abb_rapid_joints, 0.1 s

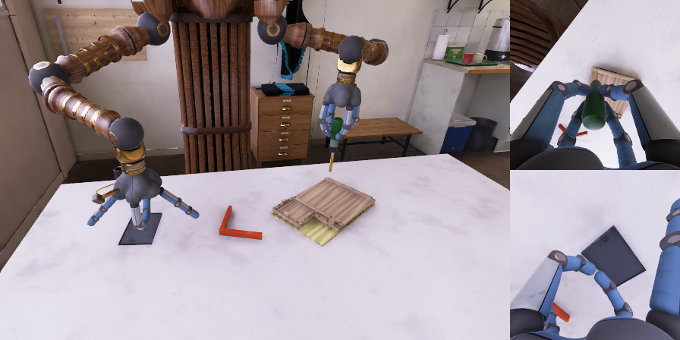R joints 50 75 -99 93 74 -82 -131, 706 -277 56, -1 1 -100, -100 7 1, 4, tips 0 -12 162, 146 0 157, 0 12 162, -146 0 157. L joints 80 79 -88 128 84 -98 -41, 508 386 221, -2 -3 -100, -3 100 -3, 29, tips 0 25 178, 25 0 178, 1 -24 178, -24 0 178. Torso joints 317. Base. Camera 1467 -108 629, -86 18 -48, 19 98 1
T_ROB_R: MoveAbsJ [49.7,74.6,-98.9,92.7,74.3,-82.0,-130.7], vmax, fine, tool0;
T_ROB_R: g_MoveTo 4.1;
T_ROB_R: Set_thumb [0.0,-11.9,162.5];
T_ROB_R: Set_index [146.2,0.1,157.4];
T_ROB_R: Set_middle [0.3,11.8,162.5];
T_ROB_R: Set_ring [-146.2,0.0,157.4];
T_ROB_L: MoveAbsJ [79.7,79.0,-87.8,127.5,84.4,-97.6,-41.0], vmax, fine, tool0;
T_ROB_L: g_MoveTo 29.5;
T_ROB_L: Set_thumb [0.0,24.9,177.6];
T_ROB_L: Set_index [24.5,0.2,178.2];
T_ROB_L: Set_middle [0.5,-24.2,177.8];
T_ROB_L: Set_ring [-23.9,-0.3,177.7];
Set_torso [317.4];
Set_base [0.0,0.0,0.0];

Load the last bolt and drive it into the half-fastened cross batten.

T_ROB_R: MoveAbsJ [50.1,73.6,-99.9,89.7,73.2,-80.1,-133.6], vmax, fine, tool0;
T_ROB_R: Set_thumb [0.0,-11.5,162.5];
T_ROB_R: Set_index [145.5,0.1,157.5];
T_ROB_R: Set_middle [0.3,11.9,162.4];
T_ROB_R: Set_ring [-146.5,0.0,157.6];
T_ROB_L: MoveAbsJ [79.8,79.1,-87.7,127.6,84.5,-97.6,-41.0], vmax, fine, tool0;
T_ROB_L: g_MoveTo 14.6;
T_ROB_L: Set_thumb [3.0,-0.9,160.9];
T_ROB_L: Set_index [-17.4,-1.6,148.2];
T_ROB_L: Set_middle [-0.4,15.7,148.9];
T_ROB_L: Set_ring [10.1,-1.0,154.7];
Set_base [0.0,0.1,0.0];
